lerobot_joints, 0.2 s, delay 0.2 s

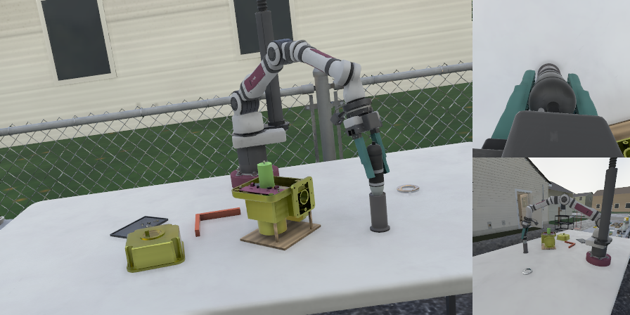R joints -27 54 55 -16 61 -16, 544 282 910, 28 15 -95, 46 -89 0, 36. Camera 1689 -28 1258, -97 -2 -23, 2 99 -14
{"j1.pos": -27.4, "j2.pos": 53.7, "j3.pos": 55.3, "j4.pos": -16.3, "j5.pos": 60.8, "j6.pos": -16.3, "grip.pos": 45}

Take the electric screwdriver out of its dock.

{"j1.pos": -27.4, "j2.pos": 51.2, "j3.pos": 50.9, "j4.pos": -19.0, "j5.pos": 69.1, "j6.pos": -19.0, "grip.pos": 0}
